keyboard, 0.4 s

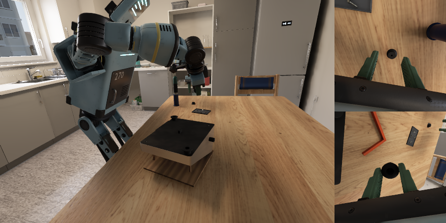R 123 166 730, 17 78 61, -6 -61 79, 33. L 180 309 1287, -3 99 -13, -78 5 62, 46. Base. Camera 419, -2 34 94, 100 7 0

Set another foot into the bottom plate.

R> d6 f35 s45 k15 q3 j2 x4 L> d5 f34 w20 i6 e2 l2
